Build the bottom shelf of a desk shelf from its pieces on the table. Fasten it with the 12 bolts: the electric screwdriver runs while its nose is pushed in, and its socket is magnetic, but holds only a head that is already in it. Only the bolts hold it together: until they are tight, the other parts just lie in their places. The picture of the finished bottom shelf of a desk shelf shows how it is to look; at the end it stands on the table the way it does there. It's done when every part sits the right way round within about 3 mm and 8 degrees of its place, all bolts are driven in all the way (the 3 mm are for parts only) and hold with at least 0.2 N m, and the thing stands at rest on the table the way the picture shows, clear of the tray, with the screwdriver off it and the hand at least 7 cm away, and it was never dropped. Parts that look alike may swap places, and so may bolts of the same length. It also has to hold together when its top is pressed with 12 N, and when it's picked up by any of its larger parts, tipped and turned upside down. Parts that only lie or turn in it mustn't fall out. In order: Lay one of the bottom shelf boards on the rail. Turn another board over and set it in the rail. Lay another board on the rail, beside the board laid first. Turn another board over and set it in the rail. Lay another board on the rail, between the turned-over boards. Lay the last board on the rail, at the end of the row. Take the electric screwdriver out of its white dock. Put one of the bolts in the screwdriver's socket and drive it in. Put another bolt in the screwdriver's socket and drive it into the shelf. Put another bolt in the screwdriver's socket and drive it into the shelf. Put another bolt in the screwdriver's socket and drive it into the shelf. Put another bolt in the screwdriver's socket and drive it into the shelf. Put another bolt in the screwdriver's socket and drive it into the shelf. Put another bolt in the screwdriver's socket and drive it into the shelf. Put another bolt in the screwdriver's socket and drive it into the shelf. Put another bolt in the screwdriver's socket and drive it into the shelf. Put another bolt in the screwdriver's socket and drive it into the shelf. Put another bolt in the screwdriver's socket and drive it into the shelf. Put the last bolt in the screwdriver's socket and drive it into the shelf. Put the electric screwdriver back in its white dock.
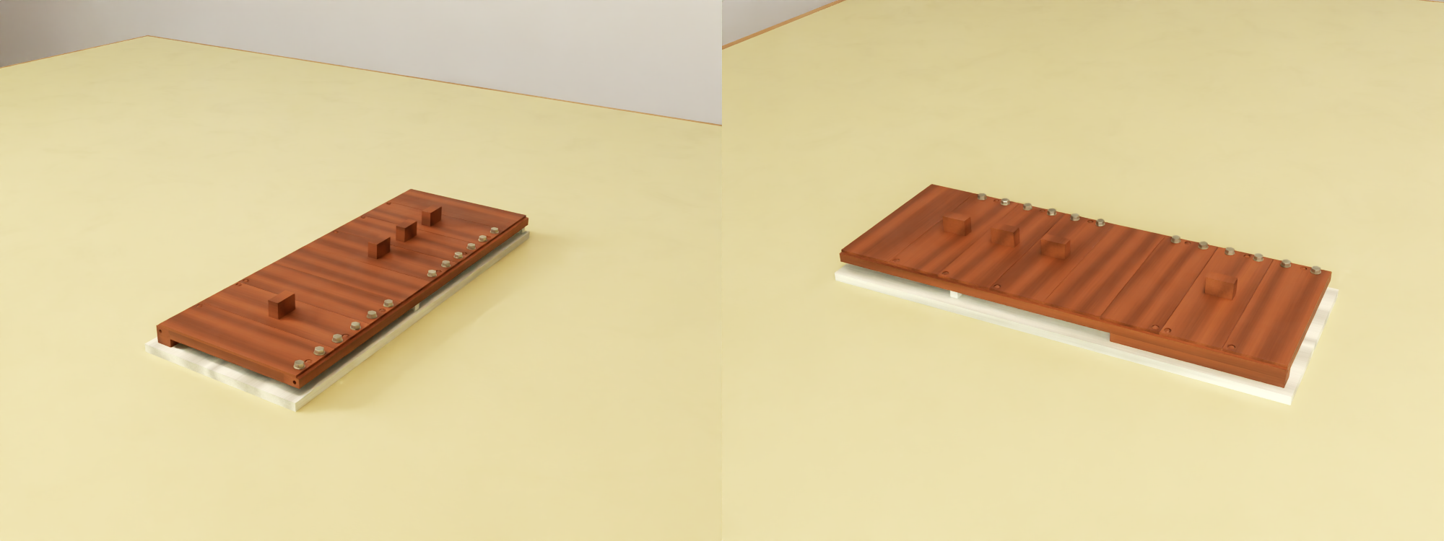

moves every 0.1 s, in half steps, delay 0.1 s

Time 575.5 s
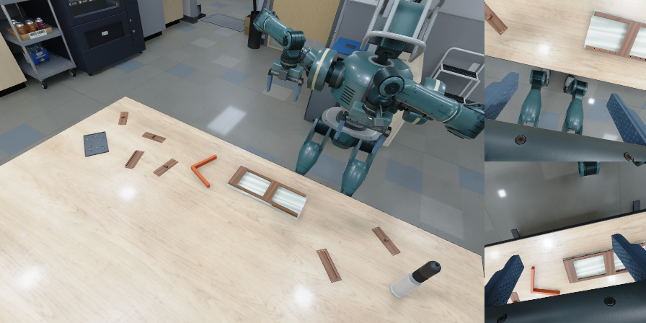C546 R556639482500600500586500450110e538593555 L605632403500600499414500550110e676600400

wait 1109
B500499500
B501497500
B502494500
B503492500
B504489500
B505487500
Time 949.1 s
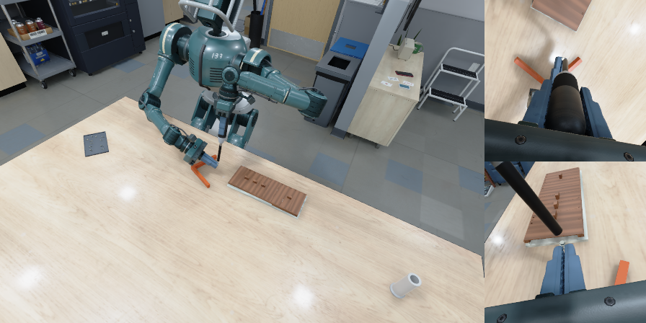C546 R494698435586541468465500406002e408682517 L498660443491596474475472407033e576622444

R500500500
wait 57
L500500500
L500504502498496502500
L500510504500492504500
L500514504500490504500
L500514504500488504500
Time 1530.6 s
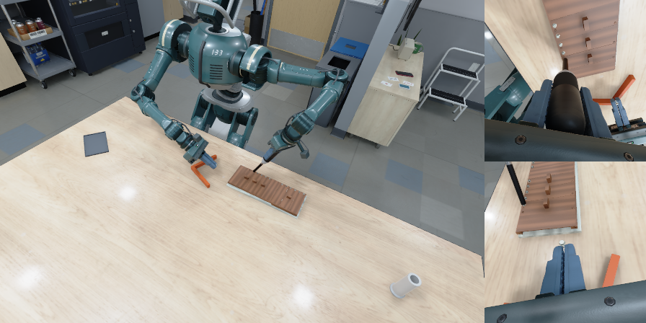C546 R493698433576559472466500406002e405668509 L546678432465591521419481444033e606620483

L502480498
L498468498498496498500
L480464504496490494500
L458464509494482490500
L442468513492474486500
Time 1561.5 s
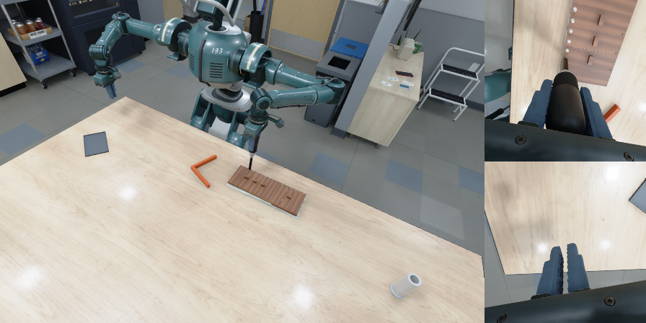C546 R362684527500600501466501406007e365624602 L529675442500600500448500415033e599622468

L500506502
L500508500
L500508500
L500508500
L500510500
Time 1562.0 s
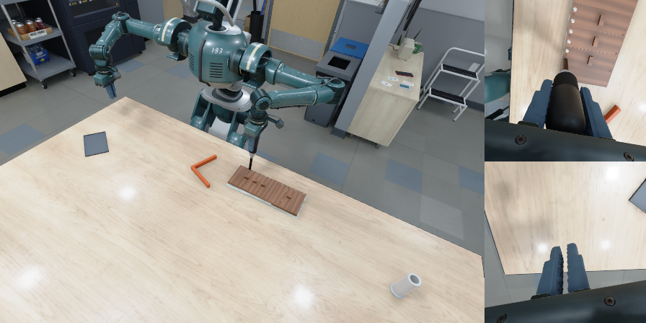C546 R362684527500600501466500406007e365624602 L529676442501600500448500415033e599622468

hold
hold
L500508500
hold
hold
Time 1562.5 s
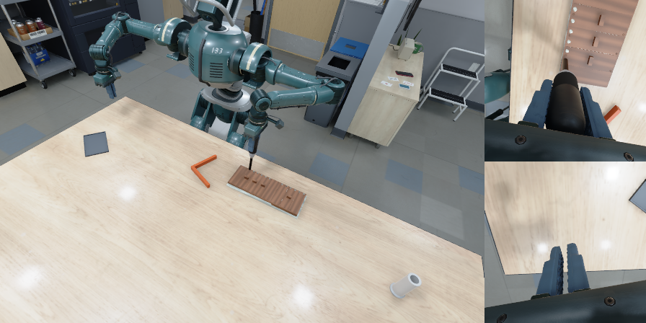C546 R362684527500600501466500406007e365624602 L529676442501600500448500415033e599622468

hold
L502508500
hold
hold
L500508502
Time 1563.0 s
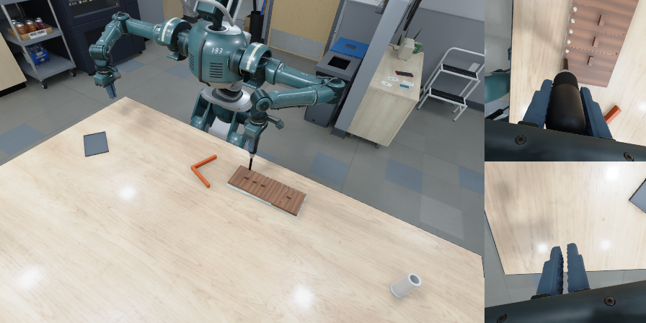C546 R362684527500600501466500406007e365624602 L530676442500600500448500415033e599622469

hold
L500508500500500500500
hold
hold
hold
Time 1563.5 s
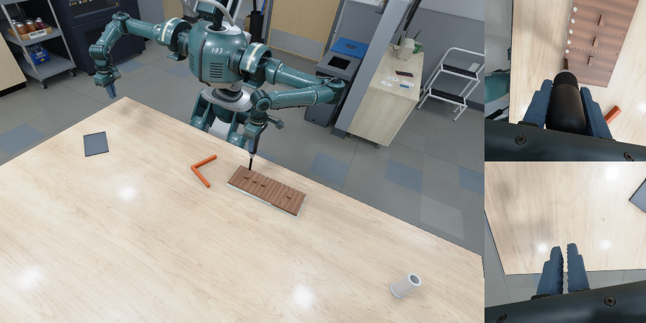C546 R362684527500600501466500406007e365624602 L530676442500600500448500415033e599622469

hold
hold
L500508500
hold
hold
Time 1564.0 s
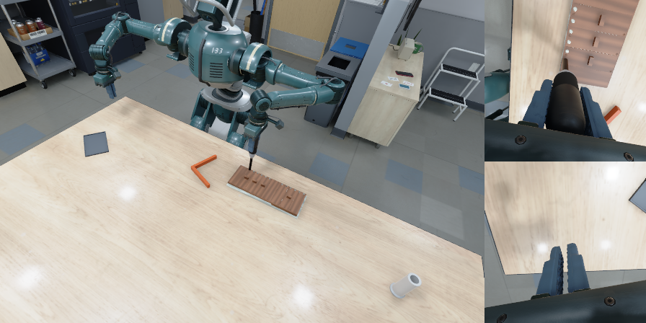C546 R362684527500600501466500406007e365624602 L530677442500600500448500415033e599622469

hold
hold
hold
hold
hold
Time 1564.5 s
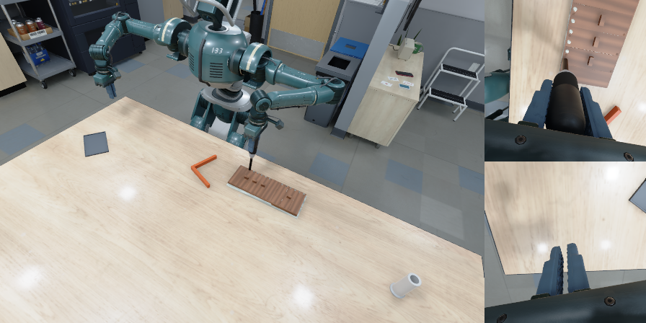C546 R362684527500600501466500406007e365624602 L530677442500600500448500415033e599622468

hold
hold
hold
hold
hold
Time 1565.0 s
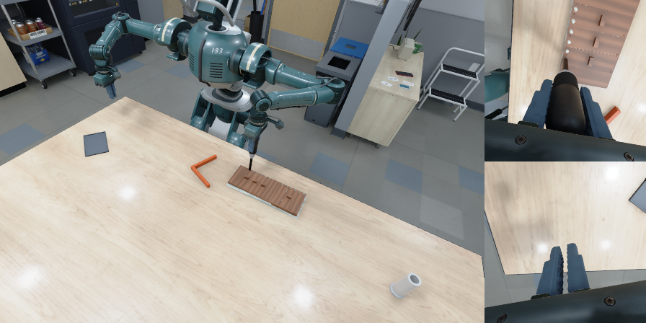C546 R362684527500600501466500406007e365624602 L530677442500600500448500414033e599622468

hold
hold
hold
hold
hold
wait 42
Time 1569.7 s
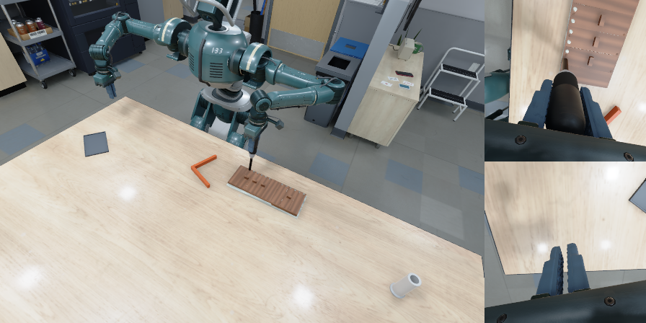C546 R362684527500600501466500406007e365624602 L530677442500600500448500415033e599622468

hold
hold
L500504500
L500500500
L502498498500500502500
L508498496504500506500
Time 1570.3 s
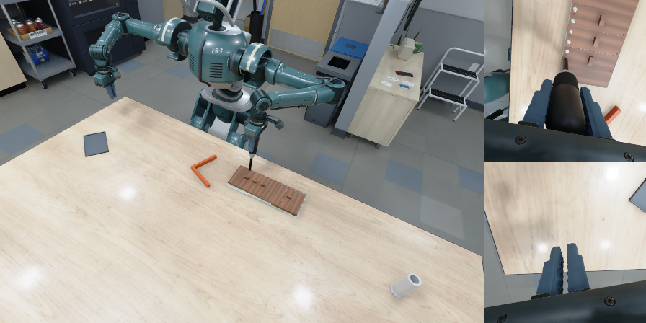C546 R362684527500600501466501406007e365624602 L530676442500600500448500415033e600622469

L516500490506500512500
L524502488510500518500e521490542
L530502484514500524500
L532504482516500526500
L532506480516500526500
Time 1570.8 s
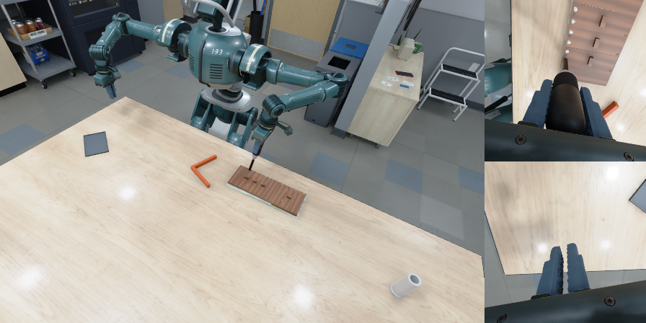C546 R362684527500600501466501406007e365625602 L535676439483598510448499415033e605618479

L530508482514500524500
L526508486510498520500
L518504490506498512500
L510498494502500504500
L504488496
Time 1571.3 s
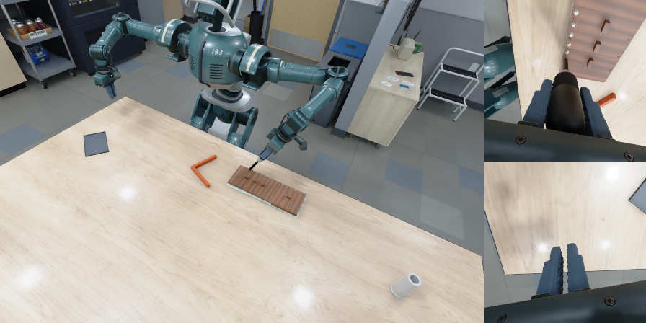C546 R362684527500600501466501406007e365625602 L542678435465592520449499414033e606617483

L502474498
L504464486500498498500
L510460468498496494500
L515460448496494490500
L517462434496492486500
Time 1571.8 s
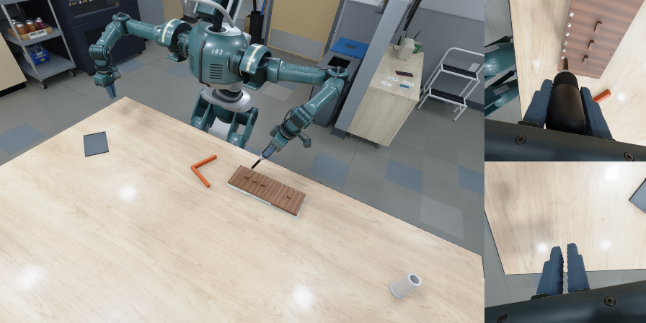C546 R362684527500600501466501406007e365625602 L544670430467593518450499413033e605618480

L519462424496490484500
L519464424496490486500
L521466422494492486500
L519468420494492486500e465514444
L519468420494490486500
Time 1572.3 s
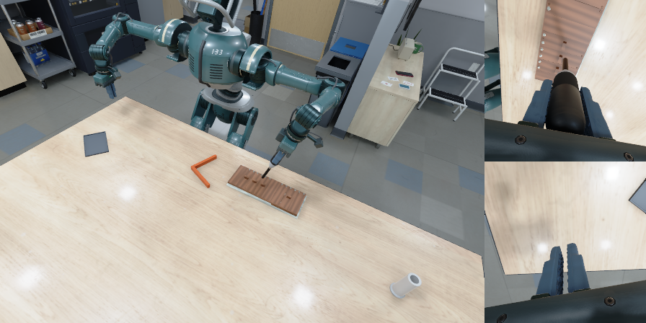C546 R362684527500600501466501406007e365624602 L549661410479597512457502410033e596624464

L519468422492490486500
L521468424492490486500e453504447
R500500500e500504500 L521466424492490486500
L521466424492490486500e447490449
Re500508502 L521466424492492486500
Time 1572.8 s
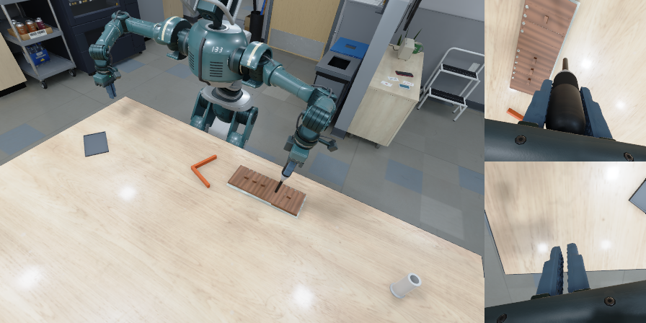C546 R363685527500600501466501406007e365624602 L555652389490599506467502406033e583625449

L521466430492492488500e442472459
Re500506502 L519472440494492488500
L515474454494494490500e458470475
Re500506502 L508486470
L504492482496500496500e486486494
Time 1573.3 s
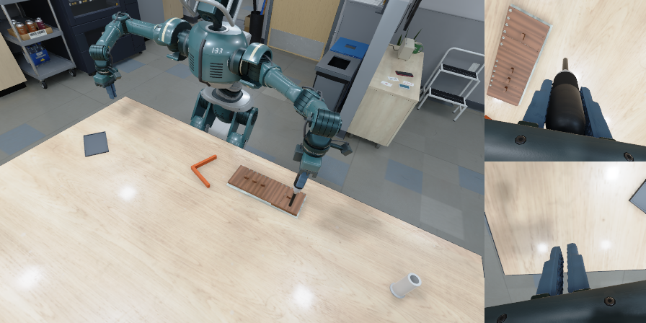C546 R362684527500600501466501406007e365623602 L559645373500600501473501404033e569619440

Re500508502
hold
hold
L500496500
hold
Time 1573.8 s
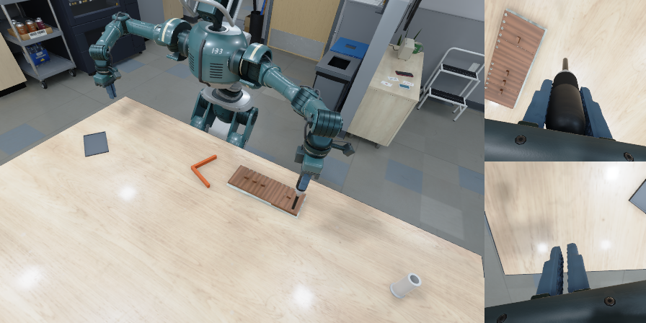C546 R362684527500600501466501406007e365624602 L560645372501600500473500404033e569619440

hold
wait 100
B500502500
B500505500
B500508500
B500511500
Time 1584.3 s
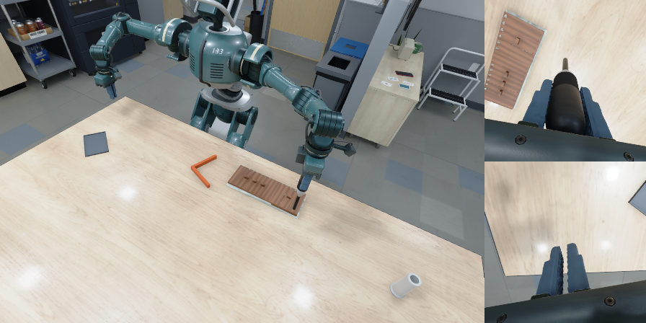C546 R364684526500600501466501406007e367624601 L561645371501600500473500404033e570618439

L500498500 B500515500
B500518500
B500520500
B500523500
B500526500
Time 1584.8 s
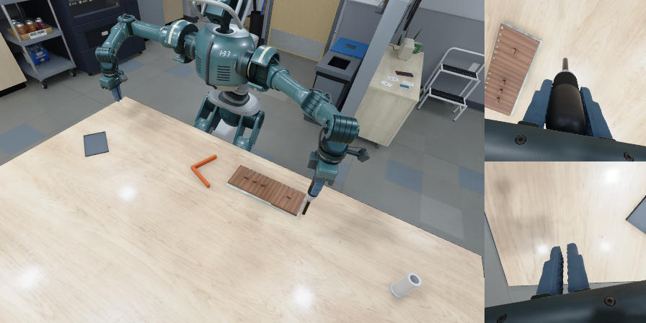C546 R371684522500600501466501406007e373624598 L569645366501600500473500404033e577618435

B500528500
B500530499
B500532499
B500534500
B500535500
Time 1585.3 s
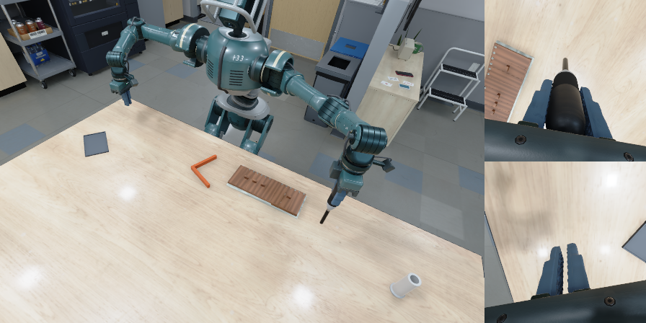C546 R387684513500600501466501406007e390624588 L584644357501600500473500404033e593618425

B500537500
B500538500
B500539500
B500538500
B500539500
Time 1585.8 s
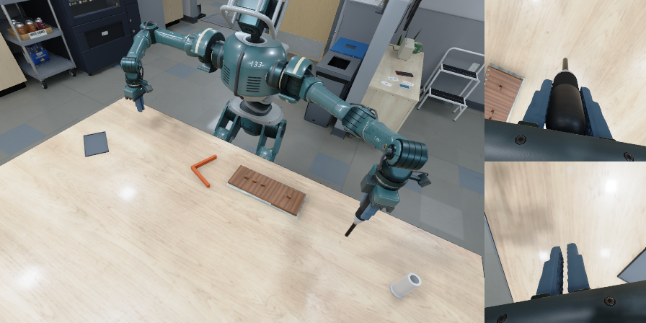C546 R405684502500600501466501406007e408624577 L602645347501600500473500404033e611618415

B500539499
B500539499
B500538500
B500537500
B500536500
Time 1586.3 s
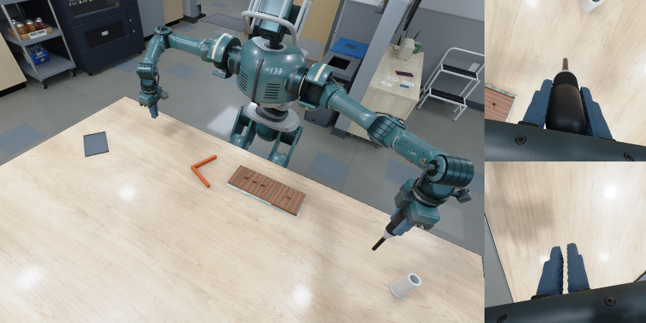C546 R423684492500600501466501406007e426624567 L620645336501600500473500404033e629618404

B500535500
B500533500
B500532500
B499529500
B499527500
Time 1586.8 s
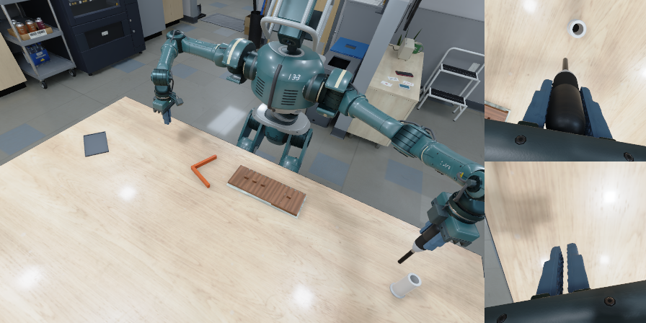C546 R439684483500600501466501406007e442624558 L636645327501600500473500404033e644618395

B500524499
B501522499
B500519500
B500516500
B500512500
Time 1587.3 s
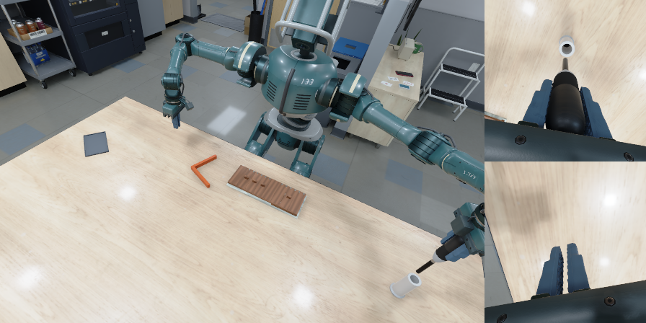C546 R448684477500600501465501406007e450624553 L645645321501600500473500404033e653618390

B500509500
B500507500
hold
hold
hold
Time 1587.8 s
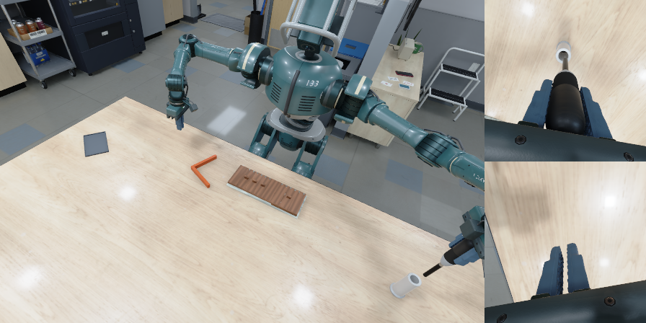C546 R451684475500600501465501406007e454624551 L648645319501600500473500404033e657618388

hold
hold
hold
hold
hold
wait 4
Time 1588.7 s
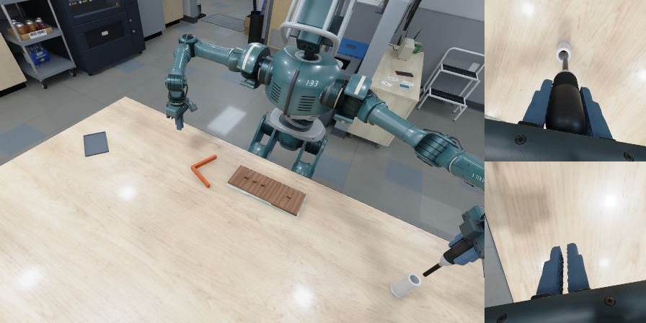C546 R451684476500600501465501406007e454624551 L648645319501600500473500404033e657618388

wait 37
L500506502
L502522508
L504532510
L502530506
L500520502
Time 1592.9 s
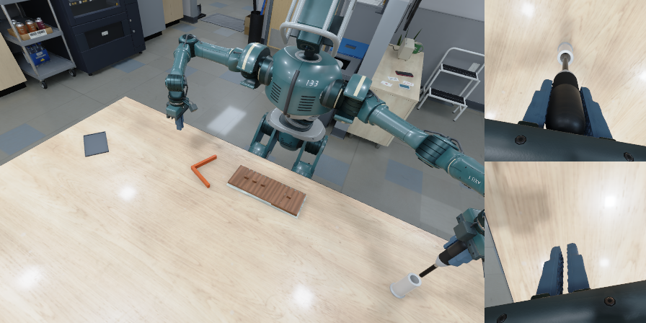C546 R451684476500600501465501406007e454624551 L648651321501600500473500404033e660622389

hold
hold
hold
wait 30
L500500502
L500504500
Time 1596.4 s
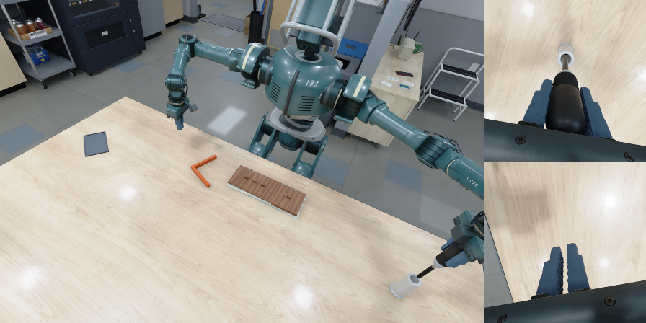C546 R451684476500600501465501406007e454624551 L648652321501600500473500404033e661623390

L498512500
L496526500
L498540502
L498552502
L500558502
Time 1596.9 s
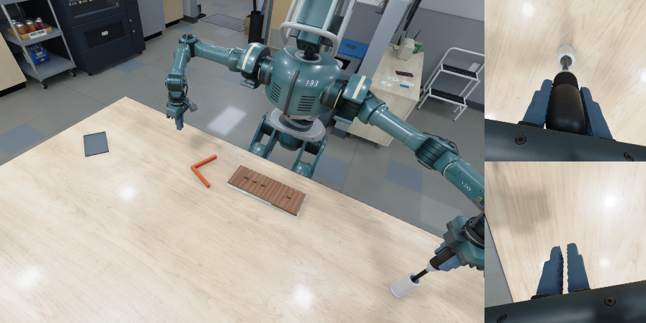C546 R451684476500600501465501406007e454624551 L647661321501600500473500404033e663626391

L500558502
L500552500
L500542500
L500534500
L500526500
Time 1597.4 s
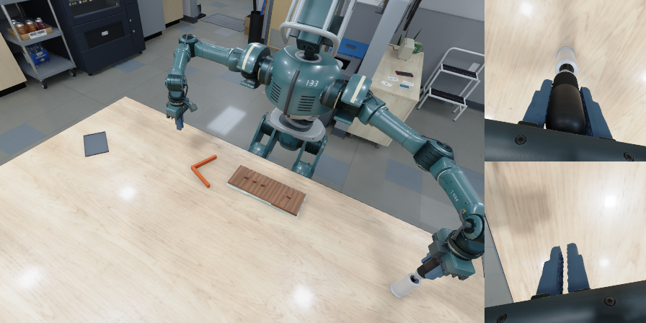C546 R451684476500600501465501406007e454624551 L647675321501600500473500404033e665630393

L500520500
L500514500
L500510500
L500508500
L500506500
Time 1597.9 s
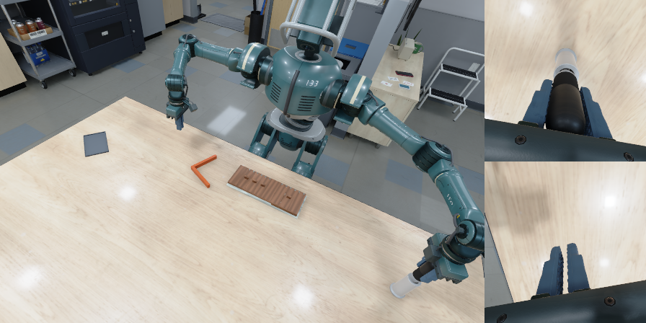C546 R451684476500600501465501406007e454624551 L648679321501600499473500404033e665632393

L500504500
L500504500
hold
L500500502
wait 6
L500502502502498500530
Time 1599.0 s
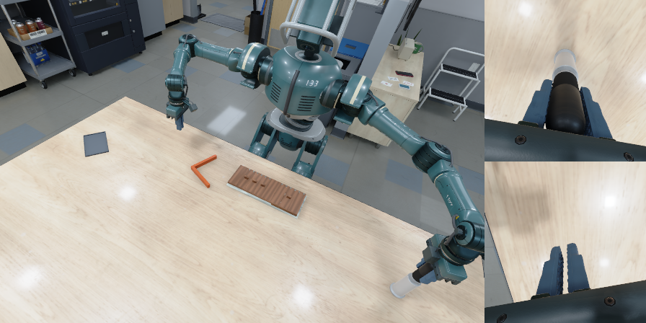C546 R451684476500600501465501406007e454624551 L648680320501600499473499404033e665632393

hold
hold
hold
hold
hold
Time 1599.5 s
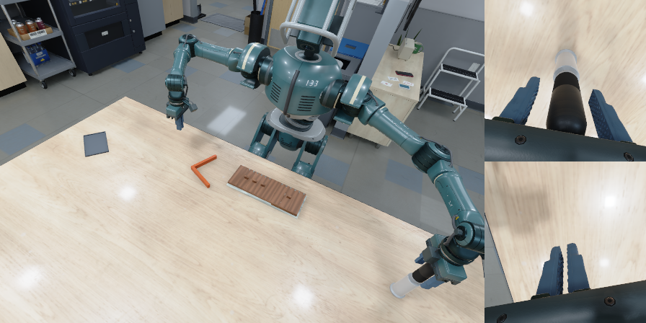C546 R451684476500600501465501406007e454624551 L648680321501600500474500404063e665632393

L500496500
L500490500
L500478500
L500460500
L500442500
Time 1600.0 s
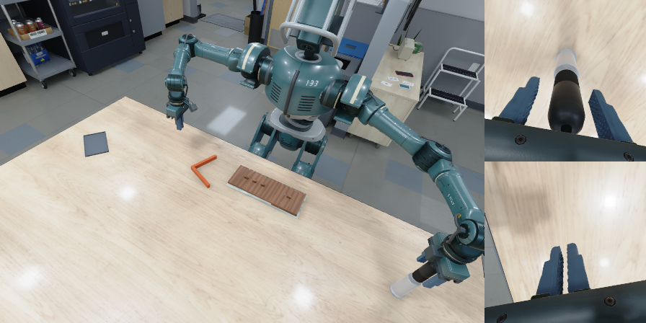C546 R451684476500600501465501406007e454624551 L648675321501600500474500404063e665630392

L500428502
L500424502
L498430500
L498442498
L500460498500500500500
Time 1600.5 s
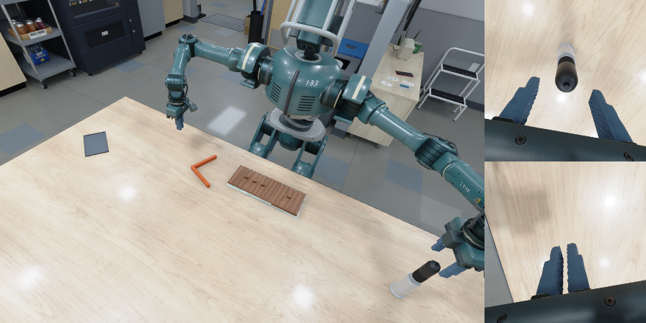C546 R451684476500600501465501406007e454624551 L647656321501600500474500404063e662624390

L498478500
hold
L500498500
hold
hold
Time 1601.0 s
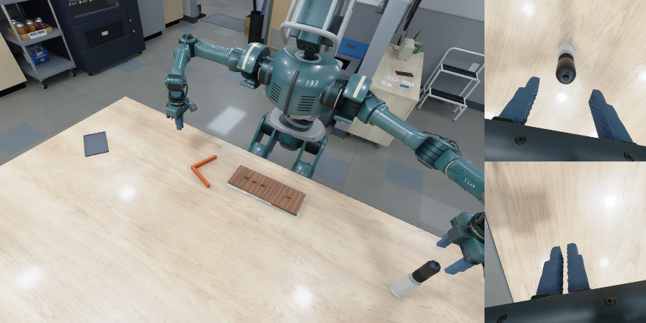C546 R451684476500600501465501406007e454624551 L647653321501600500474500404063e661623390

hold
hold
hold
hold
hold
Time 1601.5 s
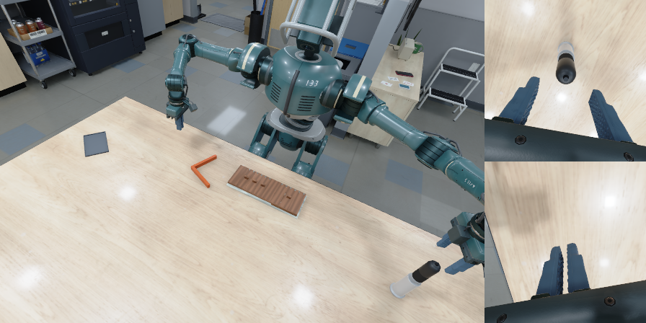C546 R451684476500600501465501406007e454624551 L647653321501600500474500404063e661623390

done
